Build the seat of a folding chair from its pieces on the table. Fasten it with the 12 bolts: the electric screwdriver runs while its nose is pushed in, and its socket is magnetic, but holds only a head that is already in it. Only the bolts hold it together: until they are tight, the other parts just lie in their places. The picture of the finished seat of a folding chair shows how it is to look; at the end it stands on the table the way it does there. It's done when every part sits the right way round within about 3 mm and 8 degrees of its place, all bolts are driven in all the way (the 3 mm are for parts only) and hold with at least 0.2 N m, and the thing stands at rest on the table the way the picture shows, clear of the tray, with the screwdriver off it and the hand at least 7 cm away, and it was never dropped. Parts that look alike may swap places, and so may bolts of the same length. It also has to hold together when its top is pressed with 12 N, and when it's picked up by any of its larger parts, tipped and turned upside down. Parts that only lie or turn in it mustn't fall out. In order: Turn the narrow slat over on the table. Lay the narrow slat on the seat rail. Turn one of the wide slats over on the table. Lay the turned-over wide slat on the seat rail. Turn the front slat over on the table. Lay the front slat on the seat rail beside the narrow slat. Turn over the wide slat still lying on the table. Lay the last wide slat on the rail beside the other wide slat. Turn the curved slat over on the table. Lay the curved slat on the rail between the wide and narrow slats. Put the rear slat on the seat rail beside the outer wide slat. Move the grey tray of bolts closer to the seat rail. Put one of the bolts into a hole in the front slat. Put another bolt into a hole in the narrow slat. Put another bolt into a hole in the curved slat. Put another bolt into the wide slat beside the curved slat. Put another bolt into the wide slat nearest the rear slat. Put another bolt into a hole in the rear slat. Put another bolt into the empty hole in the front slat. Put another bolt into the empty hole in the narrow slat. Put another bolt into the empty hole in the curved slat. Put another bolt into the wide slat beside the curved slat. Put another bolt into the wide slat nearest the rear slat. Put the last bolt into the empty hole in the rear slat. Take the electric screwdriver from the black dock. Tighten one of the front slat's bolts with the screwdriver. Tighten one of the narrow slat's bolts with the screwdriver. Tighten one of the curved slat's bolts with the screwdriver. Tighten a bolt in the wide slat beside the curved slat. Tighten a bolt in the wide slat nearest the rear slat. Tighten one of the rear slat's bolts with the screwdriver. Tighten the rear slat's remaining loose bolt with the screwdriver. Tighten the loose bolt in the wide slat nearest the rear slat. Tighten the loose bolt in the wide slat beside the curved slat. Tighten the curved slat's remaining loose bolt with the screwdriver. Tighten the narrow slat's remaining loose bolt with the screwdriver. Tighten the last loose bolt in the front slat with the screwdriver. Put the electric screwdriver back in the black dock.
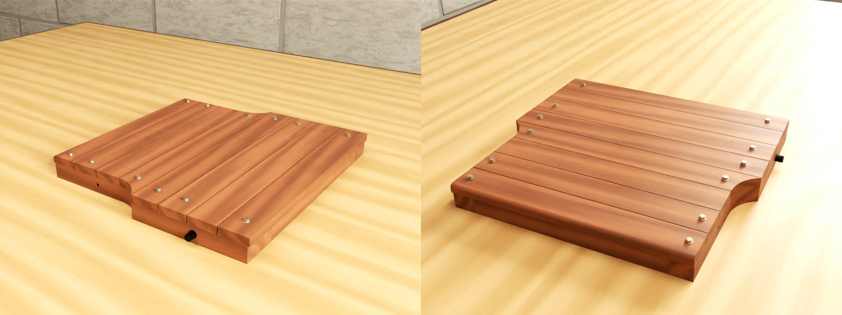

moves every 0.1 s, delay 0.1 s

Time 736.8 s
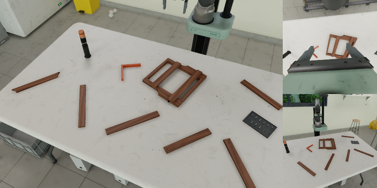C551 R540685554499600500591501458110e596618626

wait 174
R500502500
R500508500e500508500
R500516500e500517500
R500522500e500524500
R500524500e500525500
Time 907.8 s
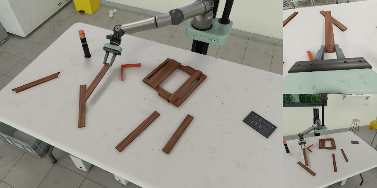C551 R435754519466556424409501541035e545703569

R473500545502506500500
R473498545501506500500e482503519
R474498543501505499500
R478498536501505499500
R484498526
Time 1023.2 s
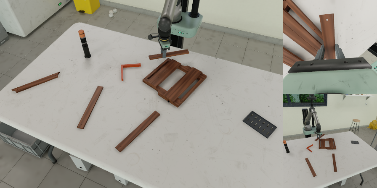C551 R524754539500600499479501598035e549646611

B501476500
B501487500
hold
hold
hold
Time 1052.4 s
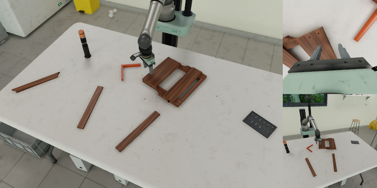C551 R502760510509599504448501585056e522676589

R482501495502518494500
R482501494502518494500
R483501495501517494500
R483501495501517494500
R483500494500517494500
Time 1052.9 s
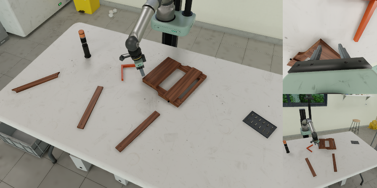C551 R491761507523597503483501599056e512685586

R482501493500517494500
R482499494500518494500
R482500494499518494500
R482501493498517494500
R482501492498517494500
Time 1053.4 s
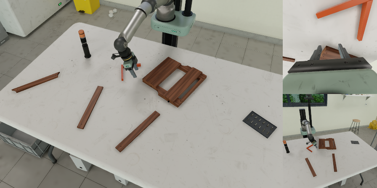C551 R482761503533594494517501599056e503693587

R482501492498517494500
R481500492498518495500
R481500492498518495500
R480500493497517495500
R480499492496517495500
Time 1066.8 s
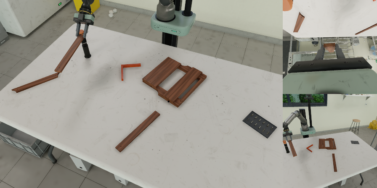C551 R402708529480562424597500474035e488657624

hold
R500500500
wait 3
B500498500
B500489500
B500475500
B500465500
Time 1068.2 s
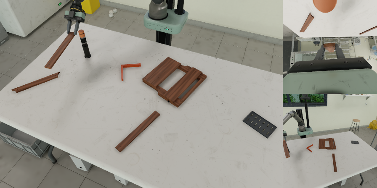C551 R387708536480562424597500474035e473657631

hold
hold
hold
hold
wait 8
R500493501
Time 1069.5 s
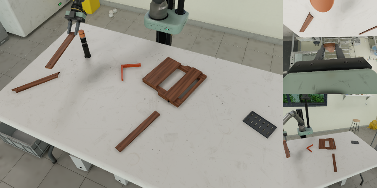C551 R388707536480562424597500474035e474657631

R500482503500501500500
R499468505500502500500
R499459507500502500500
R499452507499502500500
R498449507499503500500
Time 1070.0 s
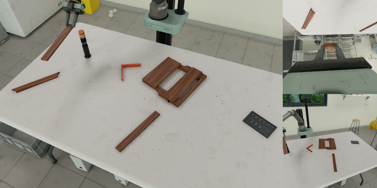C551 R387692538478562425596500471035e476655632

R495452508500504500500
R491456511500505500500
R481476515499509500500
R468503519500513500500
R464525518500514500500
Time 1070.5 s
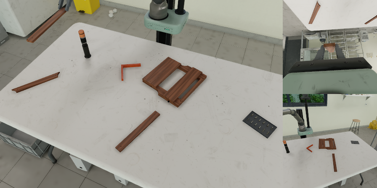C551 R381673545469562428591500460035e476655633

R467536515500513500500
R473542512500511500500
R476545511500509500500
R478544510500508501500e496508492
R480544509500508500500
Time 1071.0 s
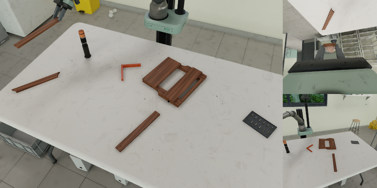C551 R366691551455563436582499442035e472658632

R483547506500507500500
R485548507500505500500
R488549504500503500500
R489549501500503500500
R491548500
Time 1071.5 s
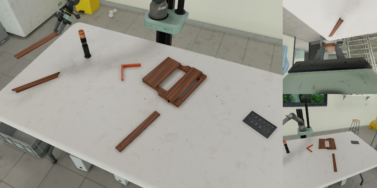C551 R356718555449563442575500434035e467665629

R492548500500502500500
R491548501500502500500
R491549499500502500500
R490547499
R491544498500501501500
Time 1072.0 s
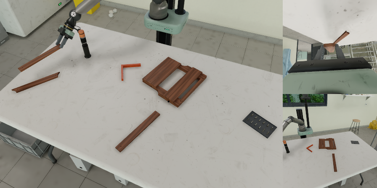C551 R351745555446563444572500430035e458676627

R494534499500502501500
R497521499
R498510500
hold
hold
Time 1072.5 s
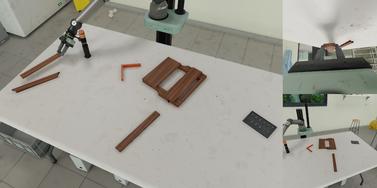C551 R348761555445563446570500429035e452685627

hold
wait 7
R500504500
R500513500
R502520499500498500500
R505520496500495500500e492511504
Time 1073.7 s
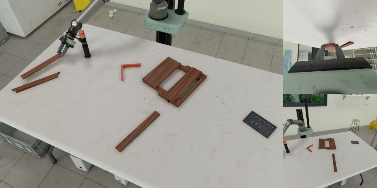C551 R348762555445563446570500429035e451686628

R508514492500491500500
R510506489500486500500
R510501490500483500500
R510499490500481500500
R511500490499481500500
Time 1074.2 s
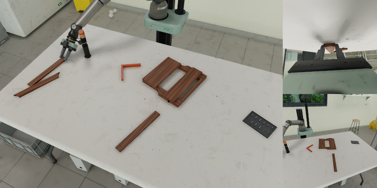C551 R353769550457564436583500445035e447692631

R512500492499482500500
R512500492500483500500
R512500493500482500500
R510499497499484500500
R503494504499487500500
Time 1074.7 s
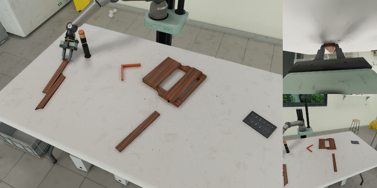C551 R360770546482564425597500477035e443700633

R497490508499491500500
R495488509498496500500
R495489506
hold
hold
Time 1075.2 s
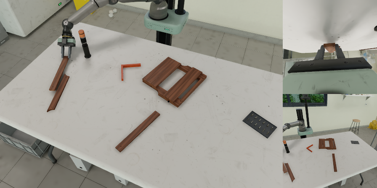C551 R359765549493562422600500491035e440704636

R500500500499500500500
hold
hold
hold
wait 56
R500498500
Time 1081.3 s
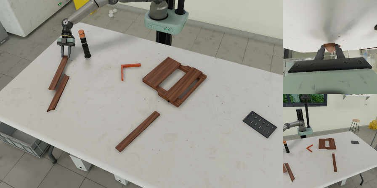C551 R359764549493562422600500491035e440704636

R500492500
R500485500
R501480501500501500500
R502476501500502500500
R504467501500503500500
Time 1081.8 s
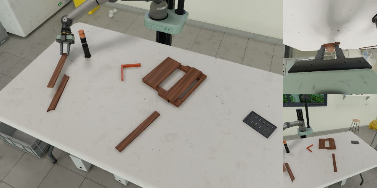C551 R359757549492562422599500489035e441700637

R505461501500505500500
R507455501501506500500
R508454501501506500500
R509454501501507500500
R510455503501508500500
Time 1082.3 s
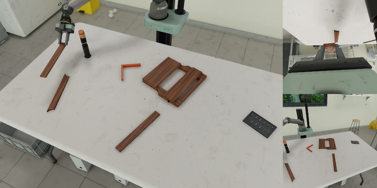C551 R363735550484563424598500479035e449681638

R511454503501509500500
R513455503501511499500
R516457503501513499500
R518463503501514500500
R520476503502515499500
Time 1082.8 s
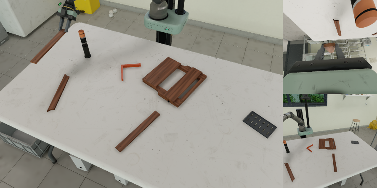C551 R370711552468565431591500459035e464662638

R519490503502515499500
R515501502501511499500
R509506502501507500500
R504505501
R502501500500501500500
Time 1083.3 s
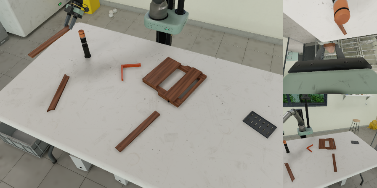C551 R377708553456567441580500440035e479651636

hold
hold
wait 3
B500501500
B500509500
B500523500
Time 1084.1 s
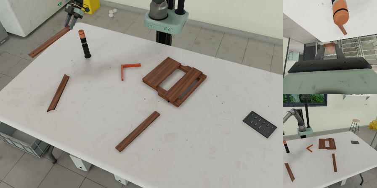C551 R378708553456567441580500440035e479651636

B500537500
B500542500
B499537500
B499523500
hold
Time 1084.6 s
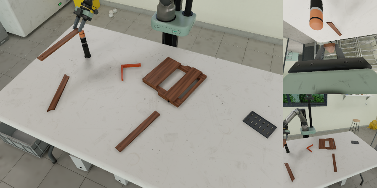C551 R392708546456567441580500440035e496651628

hold
hold
hold
hold
hold
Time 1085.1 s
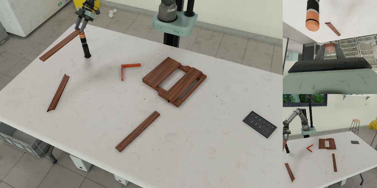C551 R395708545456567441580500440035e497651628

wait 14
R501498500500501500500
R507491501500505500500
R513487503501510499500
R519495504501514499500
R521511504501516499500
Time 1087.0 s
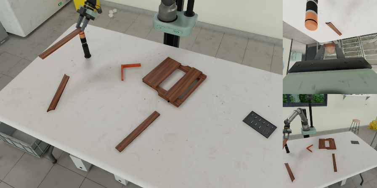C551 R398705546452568445575500434035e502649626

R522528504501517499500
R520541504501516499500
R517547504501513499500
R514548504501511499500
R512549502501510499500
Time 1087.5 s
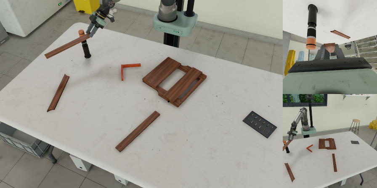C551 R409721549439570462553500415035e517649616

R511549501501509499500
R510546502500507499500
R508540502500505499500
R506530502501504500500
R504519501
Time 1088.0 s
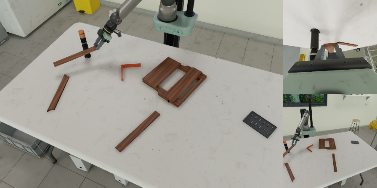C551 R415746550436572472540500408035e521658603

R502509501500501500500
hold
hold
hold
hold
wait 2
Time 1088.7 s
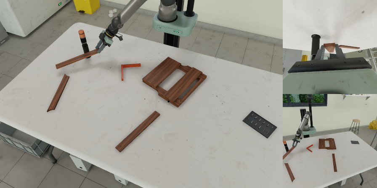C551 R416751550435572474537500407035e522660600

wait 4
R500506500
R500516500
R501521497
R503519492
R507513487
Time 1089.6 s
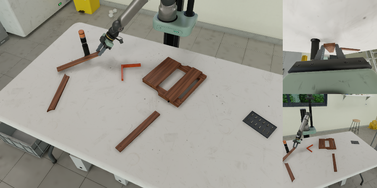C551 R416757550435572474537501407035e520663599

R511506483
R515502483
R518500485
R521499486
R520499488
